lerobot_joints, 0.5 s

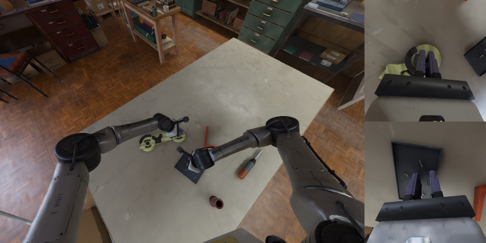R joints 58 39 -106 125 37 -66 -137, 323 -96 30, 15 21 -96, 82 -57 0, 22. L joints 74 9 -111 73 107 -40 -51, 503 -82 46, -12 -50 -86, -97 24 0, 6. Torso joints 363. Base. Head -16 62. Camera 222 -18 734, 45 -13 -88, -27 -96 0
{"right_j1.pos": 57.6, "right_j2.pos": 38.9, "right_j3.pos": -105.8, "right_j4.pos": 124.9, "right_j5.pos": 36.9, "right_j6.pos": -66.2, "right_j7.pos": -137.1, "right_grip.pos": 23, "left_j1.pos": 73.8, "left_j2.pos": 9.0, "left_j3.pos": -111.4, "left_j4.pos": 73.4, "left_j5.pos": 107.2, "left_j6.pos": -39.6, "left_j7.pos": -51.2, "left_grip.pos": 6, "t1.pos": 363.3, "forward.pos": 0.0, "left.pos": 0.0, "turn_left.pos": 0.0, "pan.pos": -15.8, "tilt.pos": 62.0}

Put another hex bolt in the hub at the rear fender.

{"right_j1.pos": 56.9, "right_j2.pos": 38.7, "right_j3.pos": -106.2, "right_j4.pos": 123.9, "right_j5.pos": 36.1, "right_j6.pos": -65.5, "right_j7.pos": -137.2, "right_grip.pos": 10, "left_j1.pos": 73.3, "left_j2.pos": 8.8, "left_j3.pos": -111.3, "left_j4.pos": 72.8, "left_j5.pos": 107.0, "left_j6.pos": -39.4, "left_j7.pos": -51.5, "left_grip.pos": 0, "t1.pos": 363.4, "forward.pos": 0.1, "left.pos": 0.0, "turn_left.pos": 0.0, "pan.pos": -15.8, "tilt.pos": 62.0}
